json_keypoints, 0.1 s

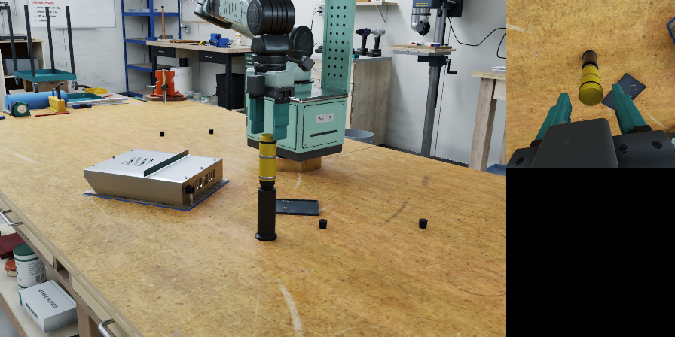R 436 379 997, 0 0 -100, 0 -100 0, 60. Camera 1094 1133 1217, -61 -74 -29, -78 63 1
{"arm": {"points": [436.1, 378.9, 1116.9, 435.5, 418.5, 996.8, 435.7, 338.8, 997.0]}}

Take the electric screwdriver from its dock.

{"arm": {"points": [436.0, 378.9, 1088.9, 435.5, 418.5, 968.8, 435.7, 338.8, 969.0]}}
